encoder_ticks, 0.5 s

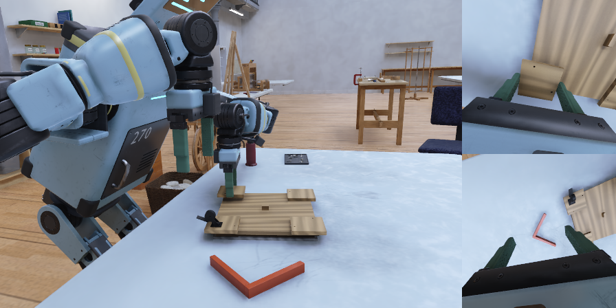R joints 115 69 -61 123 -79 111 -123, 400 -332 231, -1 0 -100, 1 100 0, 100. L joints 99 15 -82 119 72 -101 -69, 352 8 49, 0 0 -100, 18 -98 0, 73. Torso joints 355. Base. Camera 647 -889 385, -30 92 -24, 95 30 -4
3353,2830,1352,3451,1154,3308,646,100,3169,2223,1110,3400,2867,896,1263,73,355,0,0,2048

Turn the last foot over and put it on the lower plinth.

3353,2830,1352,3451,1154,3308,646,100,3171,2220,1111,3396,2869,896,1257,64,355,0,0,2048
